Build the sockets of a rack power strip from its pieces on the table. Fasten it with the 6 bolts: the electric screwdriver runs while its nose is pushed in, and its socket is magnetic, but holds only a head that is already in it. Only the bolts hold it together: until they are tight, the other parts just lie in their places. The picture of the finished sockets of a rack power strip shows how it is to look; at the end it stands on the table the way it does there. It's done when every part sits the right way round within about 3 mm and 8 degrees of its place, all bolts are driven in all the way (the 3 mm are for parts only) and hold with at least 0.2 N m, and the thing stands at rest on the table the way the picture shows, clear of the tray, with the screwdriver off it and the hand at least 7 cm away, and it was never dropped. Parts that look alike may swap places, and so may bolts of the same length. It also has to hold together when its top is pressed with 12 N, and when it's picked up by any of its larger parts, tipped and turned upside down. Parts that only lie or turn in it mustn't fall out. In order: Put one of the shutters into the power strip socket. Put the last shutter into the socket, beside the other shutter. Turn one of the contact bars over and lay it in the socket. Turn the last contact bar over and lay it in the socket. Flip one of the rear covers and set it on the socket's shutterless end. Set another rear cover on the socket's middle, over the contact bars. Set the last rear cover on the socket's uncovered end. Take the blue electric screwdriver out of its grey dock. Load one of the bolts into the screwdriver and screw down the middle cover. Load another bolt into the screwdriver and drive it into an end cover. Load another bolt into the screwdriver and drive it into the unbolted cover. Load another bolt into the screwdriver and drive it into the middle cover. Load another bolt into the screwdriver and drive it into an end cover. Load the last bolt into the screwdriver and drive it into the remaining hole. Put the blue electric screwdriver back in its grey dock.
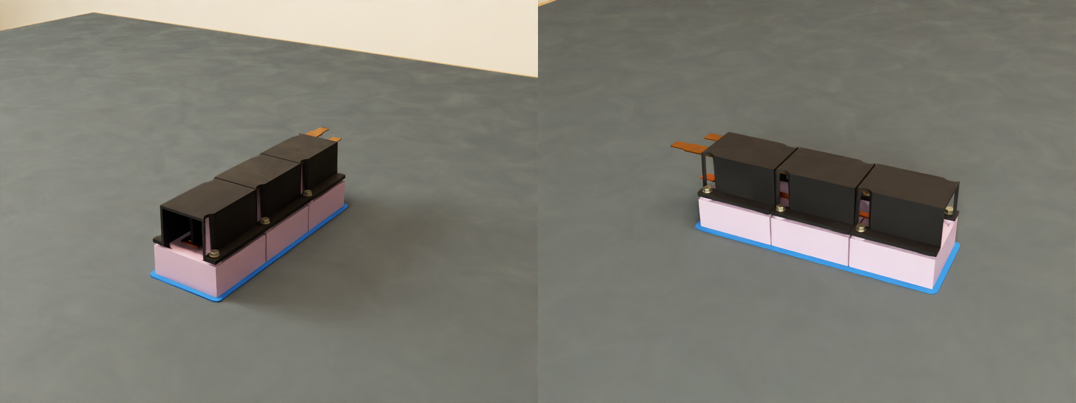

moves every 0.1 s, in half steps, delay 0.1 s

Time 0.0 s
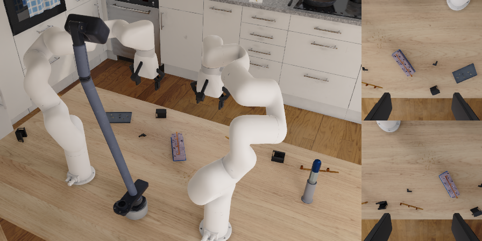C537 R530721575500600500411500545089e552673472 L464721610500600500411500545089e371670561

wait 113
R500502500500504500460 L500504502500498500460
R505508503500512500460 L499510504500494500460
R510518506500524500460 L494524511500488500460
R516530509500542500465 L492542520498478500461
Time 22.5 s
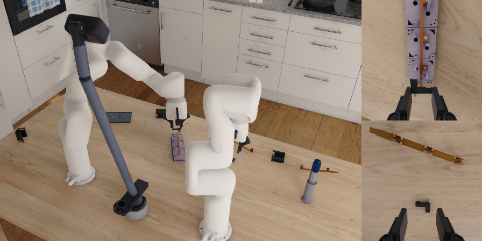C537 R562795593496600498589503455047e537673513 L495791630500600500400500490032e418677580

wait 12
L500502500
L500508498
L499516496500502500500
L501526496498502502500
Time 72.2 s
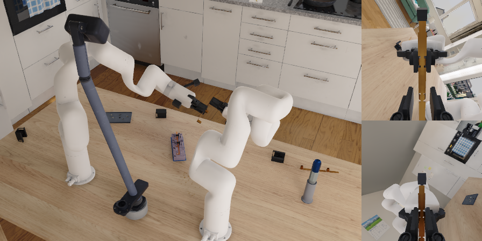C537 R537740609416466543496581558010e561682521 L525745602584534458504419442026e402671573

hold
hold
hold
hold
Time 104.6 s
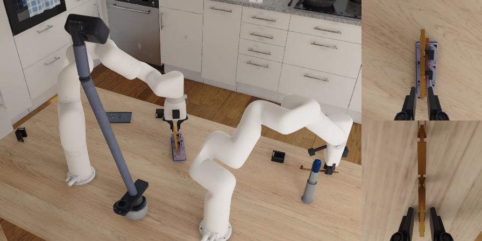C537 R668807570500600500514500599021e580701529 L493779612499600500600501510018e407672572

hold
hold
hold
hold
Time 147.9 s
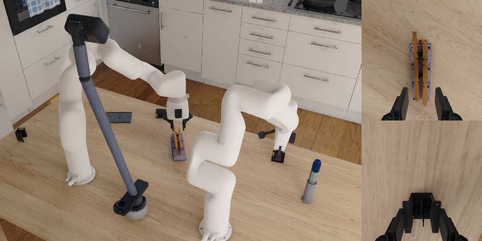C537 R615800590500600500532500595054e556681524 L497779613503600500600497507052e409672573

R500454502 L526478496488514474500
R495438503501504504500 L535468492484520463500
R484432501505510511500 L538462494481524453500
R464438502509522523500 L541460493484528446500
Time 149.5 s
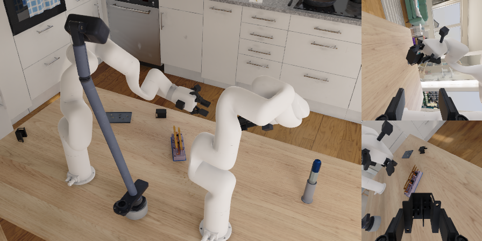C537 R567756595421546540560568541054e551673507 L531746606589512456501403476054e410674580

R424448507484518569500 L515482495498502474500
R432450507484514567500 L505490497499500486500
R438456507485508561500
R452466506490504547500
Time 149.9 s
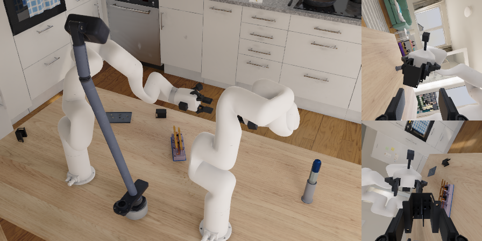C537 R553746596412513545527592527054e551673507 L533743605590501456489403477054e412675582

R466478503493502532500 L500500500500500498500
R482490502496502519500
R494498501498500509500
hold
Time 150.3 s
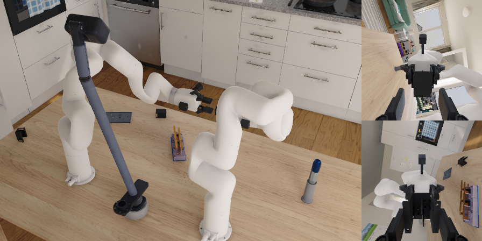C537 R548743597411500546512597523054e552673508 L533743605590500456488403477054e413675582

hold
R500500500
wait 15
L503500497
L509498494
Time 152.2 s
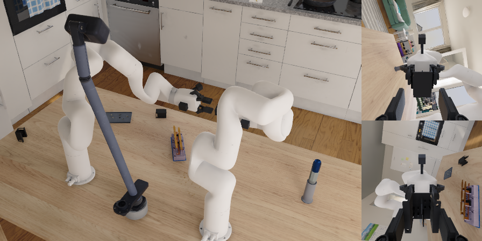C537 R548743597411500546512597523054e552673508 L533743605590500456488403477054e413675582

L520498487500502500500
L530498485
L531500483
L527498484500500502500
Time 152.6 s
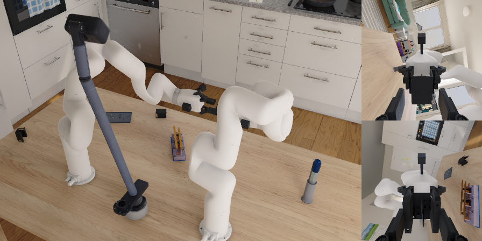C537 R548743597411500546512597523054e552673508 L538743602589500455488403477054e415677583

L520498489
L511500494
L504502499
hold
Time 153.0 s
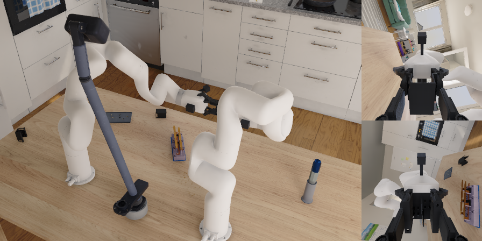C537 R548743597411500546512597523054e552673508 L541743601589501455489403477054e416677582

hold
L500500500500500500460
L500500500500500500460
L500500500500500500460
L500500500500500500460
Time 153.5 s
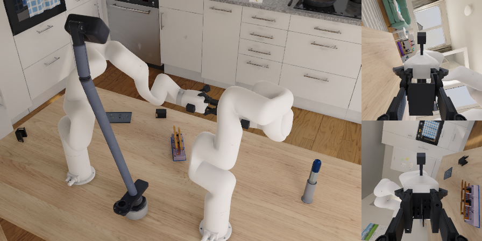C537 R548743597411500546512597523054e552673508 L541742601589501455489403477042e416677582

L500500500500500500460
L500498500500500500490
L500498500500500500490
L500500500500500500490
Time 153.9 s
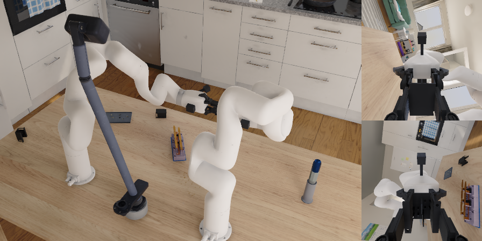C537 R548743597411500545512597523054e552673508 L541743601589501455489403477037e416677582

R500500500
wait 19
R500500500500500500516
hold
hold
hold
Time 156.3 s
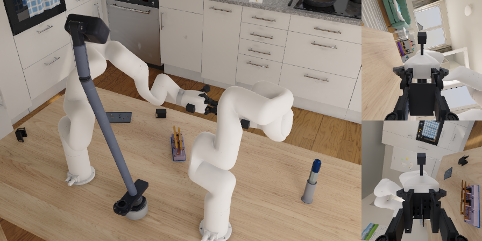C537 R548743597411500545512597523057e552673508 L541743601589501455489403477037e416677582

hold
hold
R509500496
R528500486
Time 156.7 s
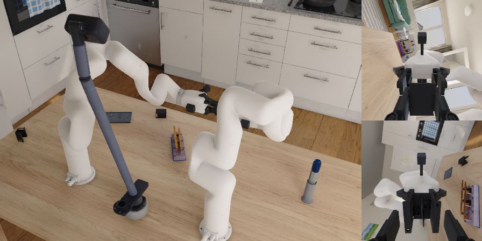C537 R548743597411500545512597523070e552673508 L541743601589501455489403477037e416677582

R546500478
R551498472
R538500479 L489502505500500502500
R522500489 L466506514500500510500
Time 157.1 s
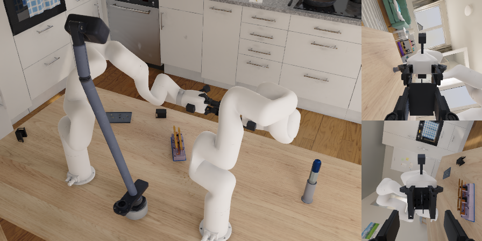C537 R557742592411500546512597523070e555674509 L541743601589501455489403477037e416677582

R503500497 L452518517500498527500
L451534502500498547500
L456546485499496562500
L454546486502492567500
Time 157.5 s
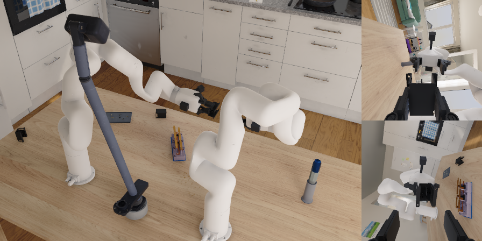C537 R558743591411500546512597523070e556674509 L532748602587522456513403478037e408673577

L452546488504488567500
L450544488504484567500
L448546489506482566500
L451542490508478566500
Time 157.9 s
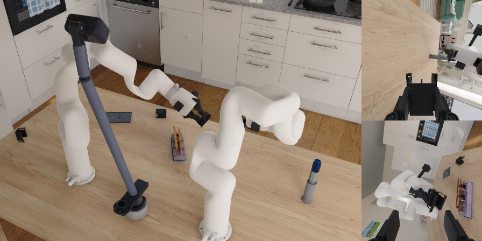C537 R558743592411500545512597523070e556674509 L521758599571560464557420481037e401670571

L450544486510476565500
L450542488513476561500
L447544491513474561500
L449542491515472560500
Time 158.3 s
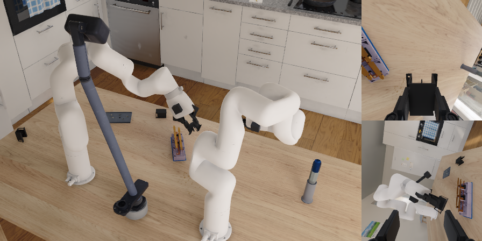C537 R558743592411500545512597523070e555674509 L510767597543588479588455489037e399670568

L449544493519472557500
L451548492520472553500
L460556496517478541500
L476564495512486528500
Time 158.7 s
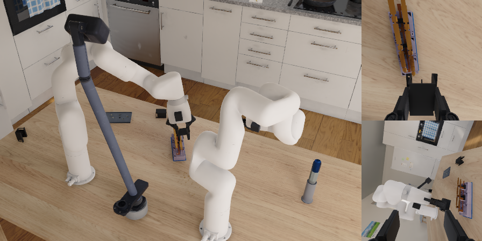C537 R558743592411500546512597523070e555674509 L500776596509600496599491505037e404671570

L487562497507494515500
L497548495
L499528496500500500500
hold
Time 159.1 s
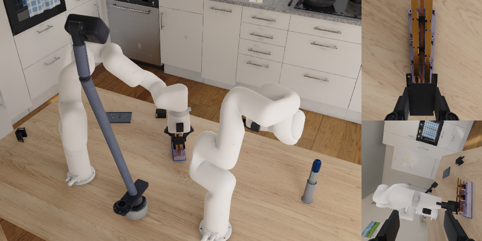C537 R558743592411500546512597523070e555674509 L498787595500600501600500509037e410673572

hold
hold
hold
hold
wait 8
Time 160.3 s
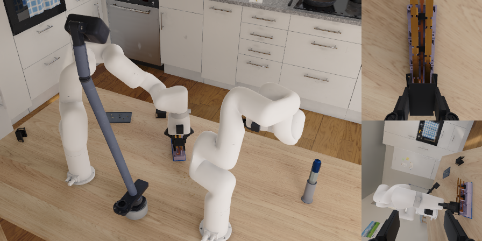C537 R558743592411500546512597523070e555674509 L498788595500600500600500509037e410673572

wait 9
L500500502
hold
L500504502
L500506502
L498514502
L498520502
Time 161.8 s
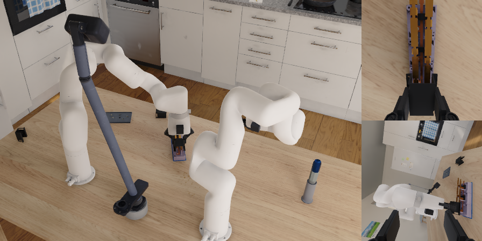C537 R558743592411500546512597523070e555674509 L498788595500600500600500509037e411673572

L498526500
L500522500
L502516500
L500510500
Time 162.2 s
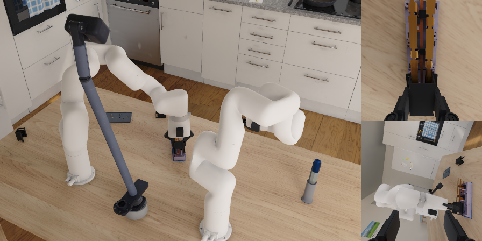C537 R558743592411500546512597523070e555674509 L498793596500600500600500509037e414674573

L500506500
hold
hold
hold
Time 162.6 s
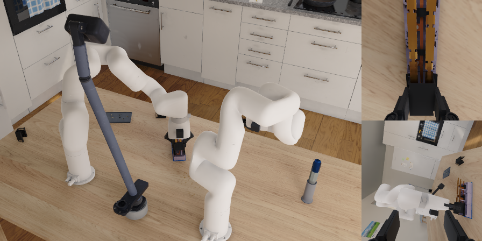C537 R558743592411500546512597523070e555674509 L498794596500600500600500509037e414674573

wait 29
L500500498
hold
hold
hold
hold
hold
hold
hold
hold
hold
hold
hold
hold
hold
hold
hold
hold
hold
L502504500
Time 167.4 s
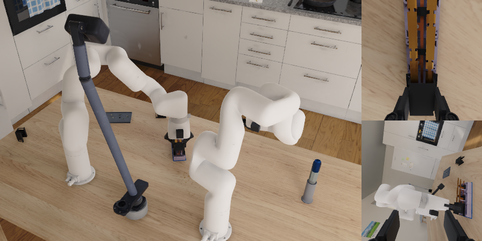C537 R558743592411500546512597523070e555674509 L498794595500600500600500509037e414674573

hold
L500504500
hold
hold
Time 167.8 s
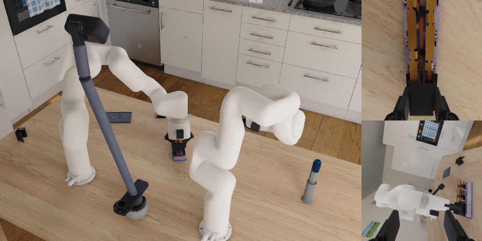C537 R558743592411500546512597523070e555674509 L498795595500600500600500509037e414674573

hold
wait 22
L500498500
hold
L500496500
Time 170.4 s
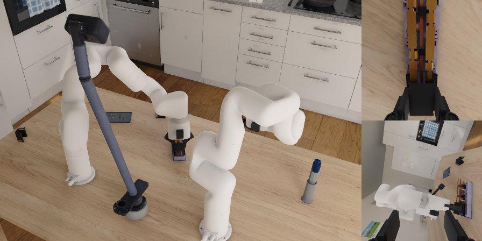C537 R558743592411500546512597523070e555674509 L498794595500600500600500509037e414674573

L500498500
hold
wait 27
L498500500
hold
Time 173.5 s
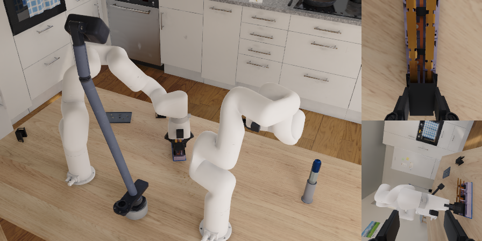C537 R558743592411500546512597523070e555674509 L498794595500600500600500509037e414674573

hold
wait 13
L500502500
L500506500
hold
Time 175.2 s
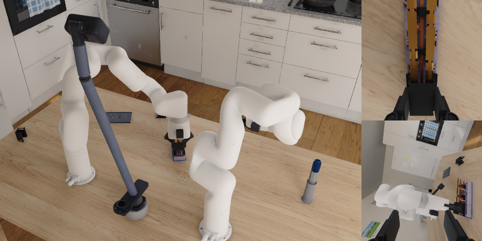C537 R558743592411500546512597523070e555674509 L498795595500600500600500509037e414674573

hold
hold
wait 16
L500504500
L500508500
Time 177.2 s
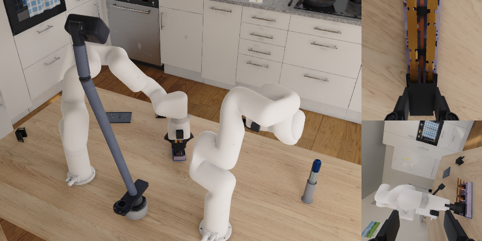C537 R558743592411500546512597523070e555674509 L498795595500600500600500509037e414674573

L500508500
hold
hold
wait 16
L500500500500500500514
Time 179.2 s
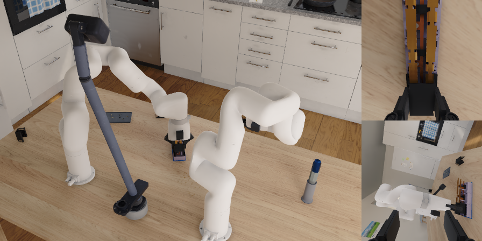C537 R558743592411500546512597523070e555674509 L498796595500600500600500509037e415675574

L500500500500500500511
hold
hold
hold
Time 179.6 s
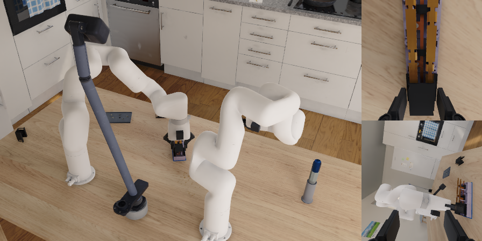C537 R558743592411500546512597523070e555674509 L498796595500600500600500509048e415675574

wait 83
L500496500
L500488500
L500472500
L500458500
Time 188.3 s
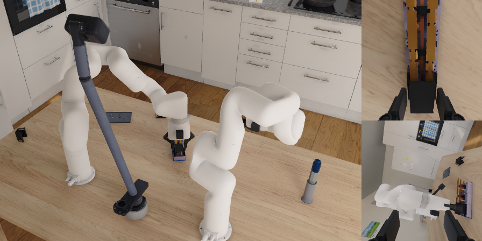C537 R558743592411500546512597523070e555674509 L498794595500600500600500509048e413674573

L495448503500502500500
L483446508500504500522
L467452516500508500500
L449460519498514502500
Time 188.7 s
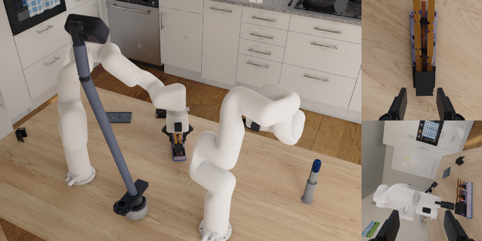C537 R558743592411500545512597523070e555674509 L495783597501600501600499506052e405671570

L426472525498520502500
L408474528500524500500
L398480531500524500500
L398482529500526500500e414498472
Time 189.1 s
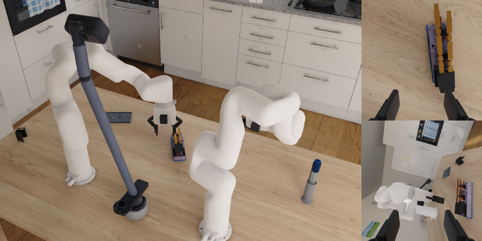C537 R558743592411500545512597523070e556674509 L477777602501600500599499490070e389669564

L404484527500526502500
L408486526498526502500
L410484530500526502500
L407484533500526502500
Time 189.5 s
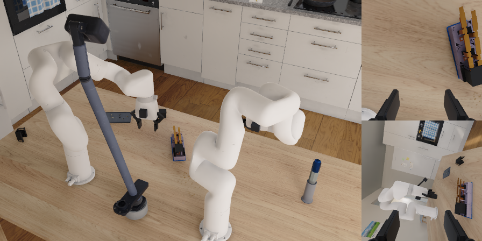C537 R558743592411500545512597523070e556674509 L457774608501600500596499471070e373670558

L407484533500526502500
L409486532500524502500
L403484536500524502500
L405478535500526502500e443532465
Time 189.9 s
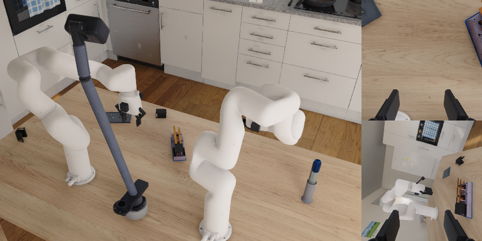C537 R558743592411500546512597523070e556674509 L437771615501600501588500453070e359675550

L405476535500526502500
L405476533500526502500
L404480531498526502500
L404482529500524502500
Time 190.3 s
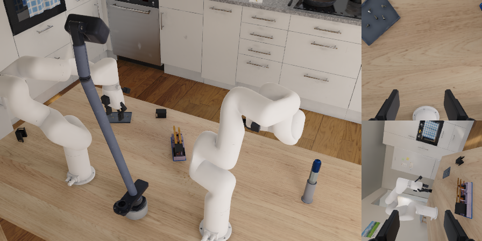C537 R558743592411500546512597523070e555674509 L417766622501600500577499437070e349683541

L403486525500524502500
L400492522500524502500e476534464
L403500515500524502500
L399508508500524502500
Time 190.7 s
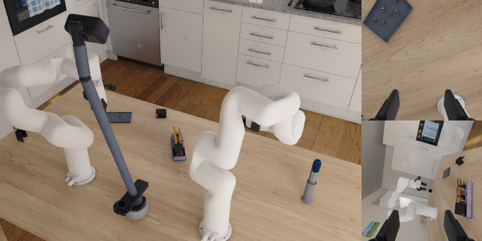C537 R558743592411500546512597523070e555674509 L397765626502600500565499424070e344691533

L400512503501524504500
L398512502501526504500
L398510502500526502500e493534467
L396508502500524502500
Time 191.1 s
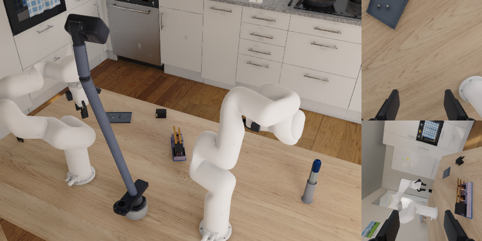C537 R558743592411500546512597523070e555674509 L377767626501600500549499413070e342698525

L392510503500524502500
L395512505500524502500
L393512507500524502500e494516491
L395512507500524502500
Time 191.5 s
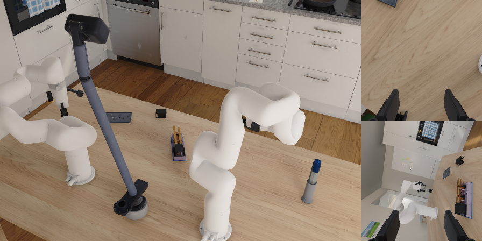C537 R558743592411500546512597523070e555674509 L355770627502600500532500405070e342703521

L393510505500524502500
L392508503501524504500e488512501
L398510502501524504500
L398514500500524502500
